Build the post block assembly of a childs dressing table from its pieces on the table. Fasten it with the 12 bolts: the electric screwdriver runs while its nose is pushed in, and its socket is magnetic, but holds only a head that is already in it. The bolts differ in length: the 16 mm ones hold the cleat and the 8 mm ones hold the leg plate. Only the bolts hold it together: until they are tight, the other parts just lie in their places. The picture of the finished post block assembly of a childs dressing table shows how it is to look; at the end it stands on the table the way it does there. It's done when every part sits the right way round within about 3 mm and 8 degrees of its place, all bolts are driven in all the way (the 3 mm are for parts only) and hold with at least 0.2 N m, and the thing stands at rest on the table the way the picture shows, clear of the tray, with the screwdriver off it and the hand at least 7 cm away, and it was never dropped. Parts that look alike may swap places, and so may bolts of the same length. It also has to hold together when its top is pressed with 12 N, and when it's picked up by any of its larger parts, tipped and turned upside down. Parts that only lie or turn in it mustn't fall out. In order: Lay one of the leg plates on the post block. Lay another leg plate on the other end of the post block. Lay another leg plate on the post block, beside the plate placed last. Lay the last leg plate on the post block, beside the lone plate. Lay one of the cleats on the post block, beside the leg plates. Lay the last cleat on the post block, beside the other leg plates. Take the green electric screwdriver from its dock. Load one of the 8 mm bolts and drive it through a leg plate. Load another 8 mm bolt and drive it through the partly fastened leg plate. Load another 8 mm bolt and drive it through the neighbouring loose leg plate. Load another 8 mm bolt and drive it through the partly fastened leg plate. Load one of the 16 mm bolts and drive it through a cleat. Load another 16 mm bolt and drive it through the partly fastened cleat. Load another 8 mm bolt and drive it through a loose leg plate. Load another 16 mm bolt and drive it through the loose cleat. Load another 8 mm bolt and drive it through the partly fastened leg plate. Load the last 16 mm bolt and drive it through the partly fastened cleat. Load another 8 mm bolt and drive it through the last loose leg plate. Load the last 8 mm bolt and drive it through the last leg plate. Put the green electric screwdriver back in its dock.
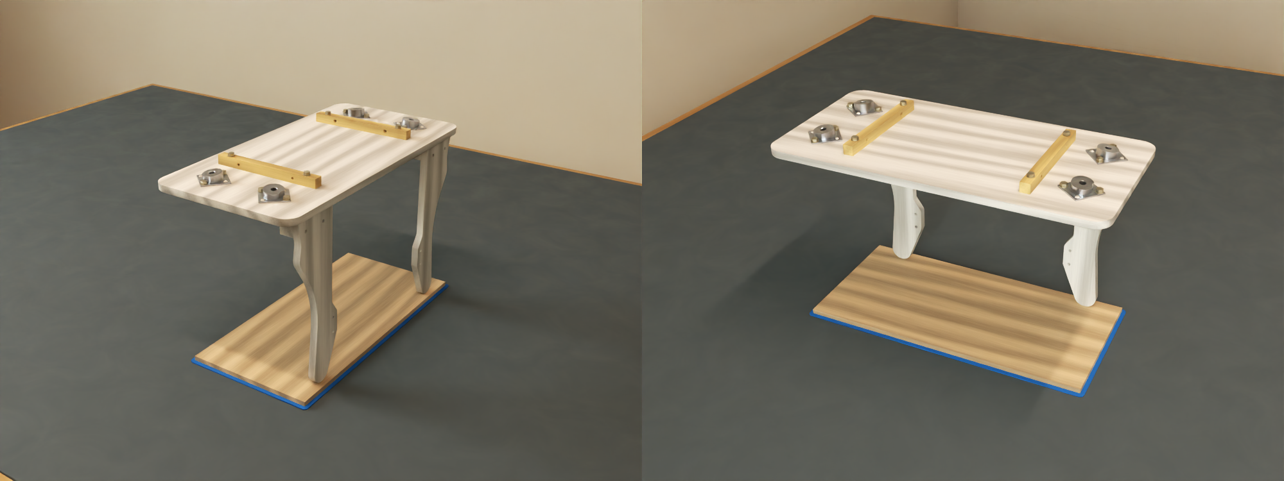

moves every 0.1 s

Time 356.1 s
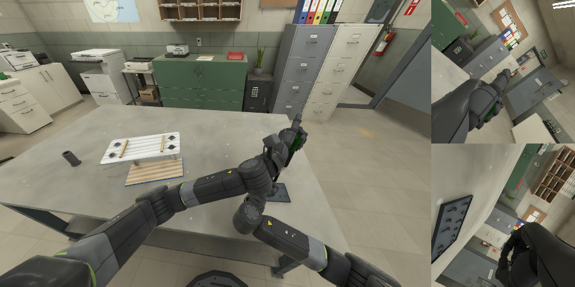C541 R561621329593522528471503596000t518541606i519553607m506543569r490542561l479540555e589618259 L573565330600499503503507400000t565405579i522455581m505457580r489460579l471451579e455603301 E507538

L499494495500508500500
L498494495500509500500
hold
L498496498500503501500
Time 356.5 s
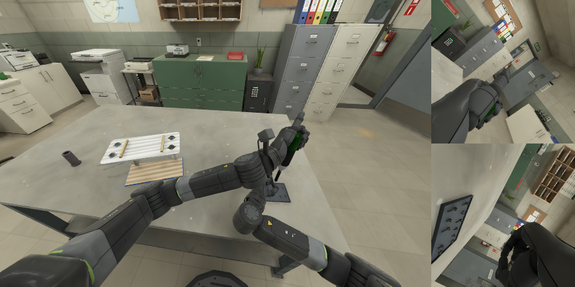C541 R561621329593522528471503596000t518541606i519553607m506543569r490542561l479540555e589618259 L573563328600498493493507401000t565405579i522455581m505457580r489460579l471451579e452600304 E507538

hold
hold
hold
hold
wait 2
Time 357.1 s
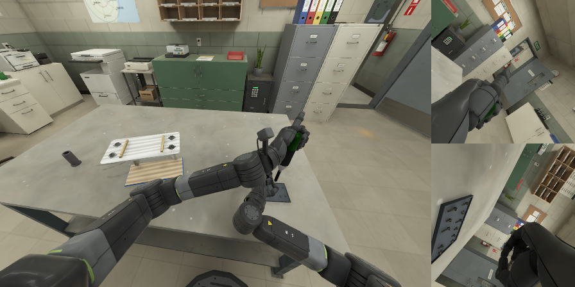C541 R561621329593522528471503596000t518541606i519553607m506543569r490542561l479540555e589618259 L573563328600499492492507401000t565405579i522455581m505457580r489460579l471451579e452599304 E507538

hold
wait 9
Ri500501500r500499501
Rt500497501i500503501m500500502r500500502l500500502
Rt500494501i499506501m500500505r500500502
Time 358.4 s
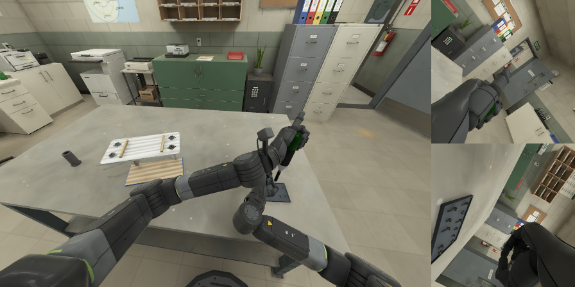C541 R561621329593522528471503596000t518541606i519554607m506543569r490541561l479540555e589618259 L573563328600499492492507401000t565405579i522455581m505457580r489460579l471451579e452599304 E507538

Rt500493501i499506501r500500502
Rr500500502l500500502
Rr500499503l500499502
Rl500499502
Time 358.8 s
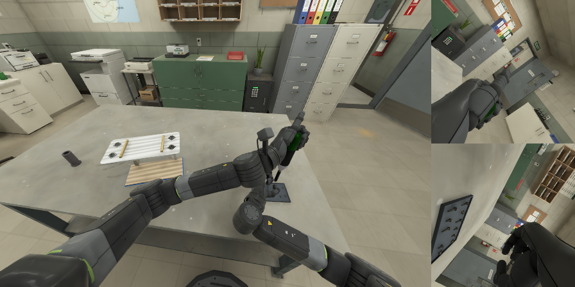C541 R561621329593522528471503596003t518534607i518560608m506543574r490541565l479540559e589618259 L573563328600499492492507401000t565405579i522455581m505457580r489460579l471451579e452599304 E507538

L499496499
R497498499 L499491500
R494497497e493504498 L499485501
R490497496499499502500e490508493 L500475504e502480512
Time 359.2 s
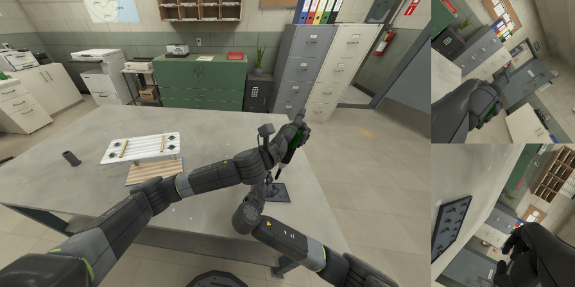C541 R560621328593523528471503596003t518533607i518560608m506543574r490540566l479539560e588619259 L573560329600499492492507401000t565405579i522455581m505457580r489460579l471451579e452598305 E507538

R489498495497497505500 L500464508e503470517
R494499496494493510500 L498456513e502463519
R503502498489489516500 L494455516501499501500e497462518
R512505501486485522500 L483462518501497501500e488468515
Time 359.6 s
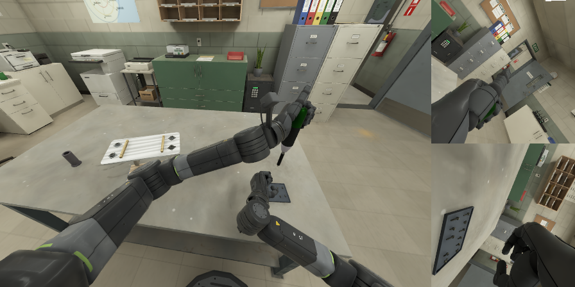C541 R559622328585541534460507591003t518533607i518560608m506543574r490540566l479539560e590620256 L572544335600498492493507401000t565405579i522455581m505457580r489460579l471451579e453586312 E507538

R518507502484483526500 L469475518501495501500e475480510
R520507503484482527500 L456487518500494501500e465492504
R520507503483481528500e547475475 L447493518500492500500e458498499
R519509503482481527500 L444497518500492500500
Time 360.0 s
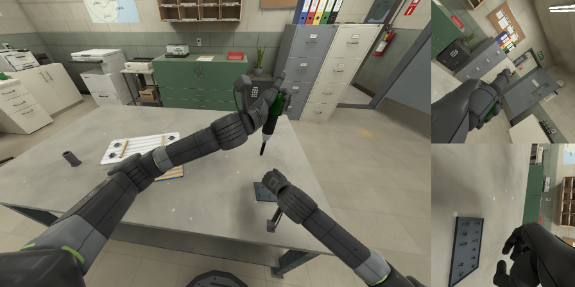C541 R566627330554575538436508576003t518533607i518560608m506543574r490540566l479539560e606613248 L555540343600498502502507400000t565405579i522455581m505457580r489460579l471451579e441582314 E507538

R520511503481480525500 L444499517501492500500e454501493
R520513504479479522500 L444499517501492501500
R519515505478477519500 L443499517501492501500e453498489
R516517506478477516500 L443499517500492501500e454497486
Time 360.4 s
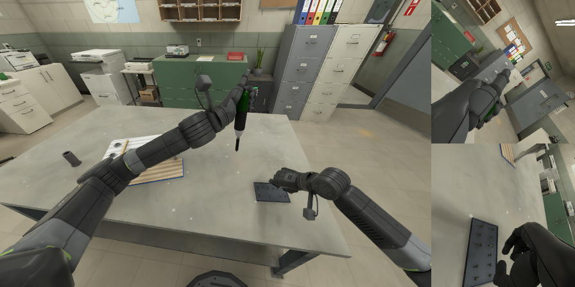C541 R573634332521595525415506552003t518533607i518560608m506543574r490540566l479539560e619600245 L533540350599499513513508401000t565405579i522455581m505457580r489460579l471451579e423582310 E507538

R515520505479477514500 L442499517500492500500r500500496e455496484
R511520504483480511500 L443499517500492500500
R506522502488485508500 L444501517500492501500e458495480
R503519501493491505500 L444499517501492501500e459492478
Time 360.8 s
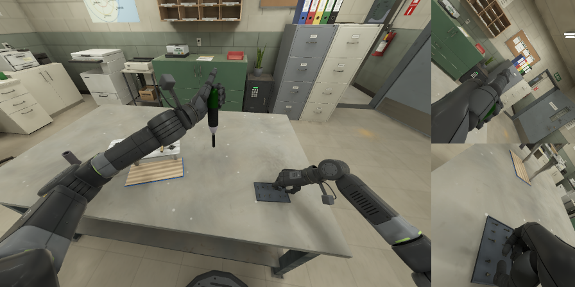C541 R577643334504600507404502529003t518533607i518560608m506543574r490540566l479539560e618598252 L511540358597498524524508403000t565405579i522455581m505457580r489460579l471451579e406581303 E507538

R501515499 L444499516501492501500
R500509499 L444499517500492501500e464491475
L444499517500491500500e466490475
R500500499 L445499517500491500500
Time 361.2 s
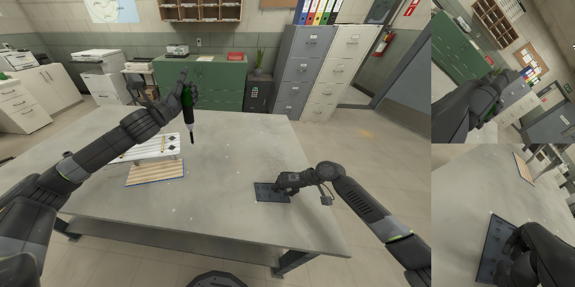C541 R577647334503600506404501528003t518533607i518560608m506543574r490540566l479539560e616600254 L489541366594498535535508407000t565405579i522455581m505457580r489460579l471451579e392578293 E507538

L447500517500492501500
L453501515500493501500
R500499499 L462506512500494501500e483495481
L476510507
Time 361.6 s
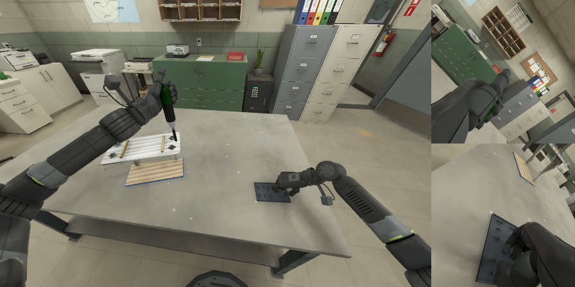C541 R578646334503600506404501528003t518533607i518560608m506543574r490540566l479539560e617600253 L472543372590498543543509410000t565405579i522455581m505457580r489460579l471451579e383576285 E507538

L488513503500498501500
R500500499499500500500 L497512500
L500509499
R500499499500500500500 L501504499
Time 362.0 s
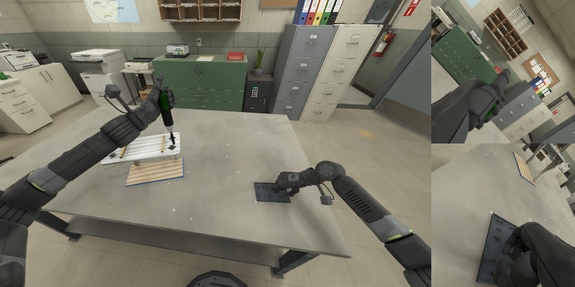C541 R577647334503600505404502528003t518533607i518560608m506543574r490540566l479539560e616600254 L470548373590498544544509411000t565405579i522455581m505457580r489460579l471451579e382578282 E507538

hold
R501498499
hold
L500499498499500500500
hold
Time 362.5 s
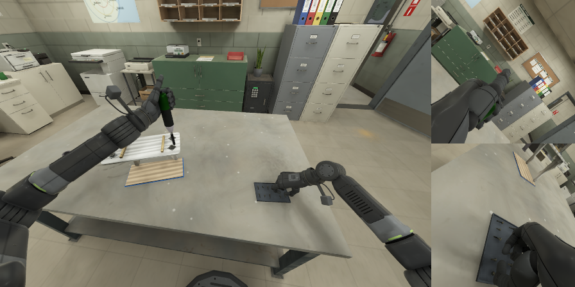C541 R578647334503600505404502528003t518533607i518560608m506543574r490540566l479539560e616600254 L470548373590498544544508411000t565405579i522455581m505457580r489460579l471451579e382579282 E507538

hold
hold
hold
hold
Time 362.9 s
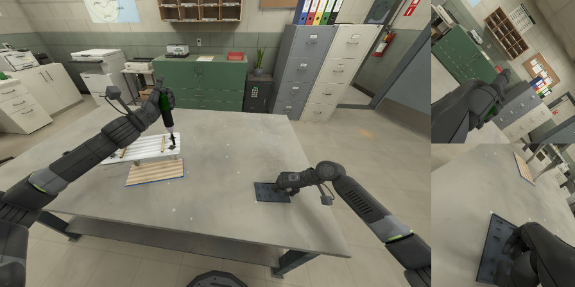C541 R578647334503600505404502528003t518533607i518560608m506543574r490540566l479539560e617600254 L470548373590498544544508411000t565405579i522455581m505457580r489460579l471451579e382579282 E507538

hold
hold
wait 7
L501500499
L501501499
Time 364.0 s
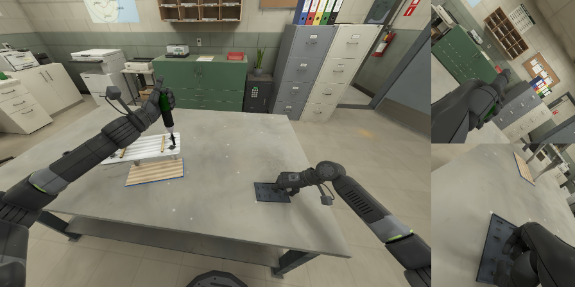C541 R578647334503600505404502528003t518533607i518560608m506543574r490540566l479539560e617600254 L470549373590498544544508411000t565405579i522455581m505457580r489460579l471451579e382579282 E507538

L501501499
L500500499
hold
L500500500
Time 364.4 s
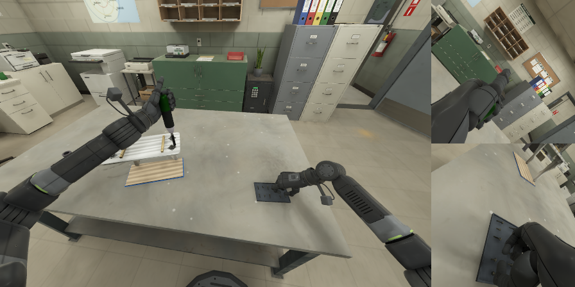C541 R578647334503600505404502528003t518533607i518560608m506543574r490540566l479539560e616600254 L470549373590498544544508411000t565405579i522455581m505457580r489460579l471451579e383580282 E507538

hold
L500500500
hold
L499499499
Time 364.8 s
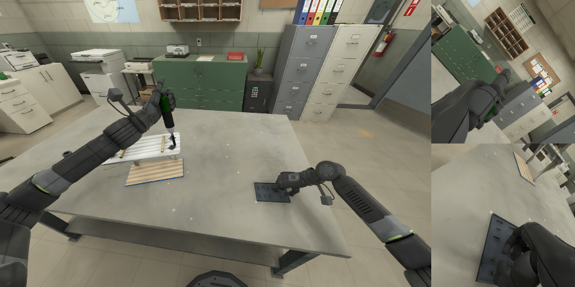C541 R578647334503600505404502528003t518533607i518560608m506543574r490540566l479539560e616600254 L470550373590498544544508411000t565405579i522455581m505457580r489460579l471451579e383580282 E507538

L499499499
hold
L500500499
L501500498
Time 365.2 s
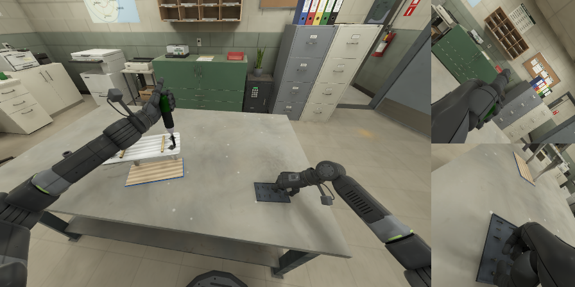C541 R578647334503600505404502528003t518533607i518560608m506543574r490540566l479539560e617600254 L470550374590498544544508411000t565405579i522455581m505457580r489460579l471451579e383580282 E507538

hold
L501500498
L501502498e499499499
L501502498
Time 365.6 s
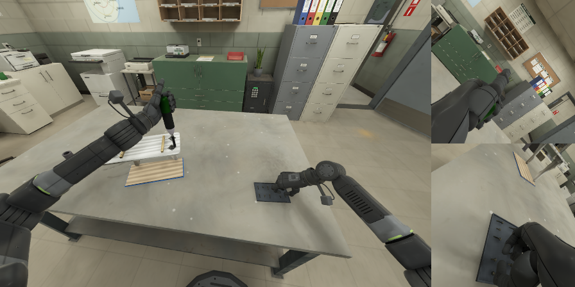C541 R578647334503600505404502528003t518533607i518560608m506543574r490540566l479539560e616600254 L470551373590498544544508411000t565405579i522455581m505457580r489460579l471451579e383581281 E507538

L500498499
hold
hold
L500498498
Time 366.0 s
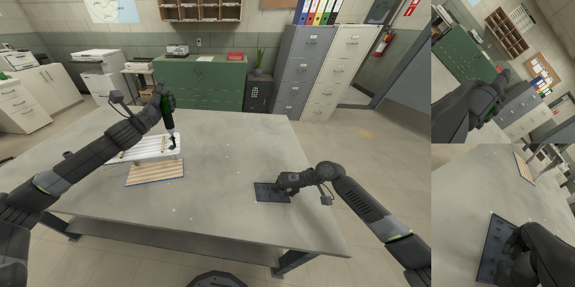C541 R578647334503600505404502528003t518533607i518560608m506543574r490540566l479539560e616600254 L470551374590498544544508411000t565405579i522455581m505457580r489460579l471452579e383580281 E507538

Lm500500495l500501499
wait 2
Lm501500494
Lr500500496
hold
Lm500500494
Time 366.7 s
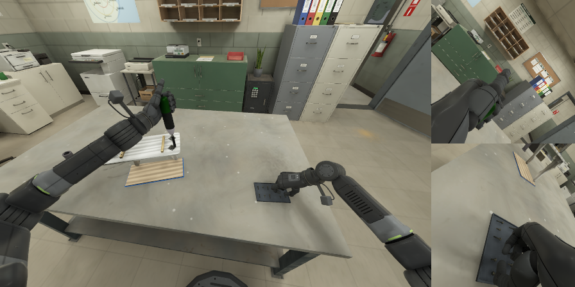C541 R578647334503600505404502528003t518533607i518560608m506543574r490540566l479539560e616600254 L470551373590498544544508411000t565405579i522455581m505458580r489460579l471452579e383581281 E507538

hold
Li500500495
hold
Lr500500496
hold
L501499499
L501502499
L501505499l500501498
L501506499
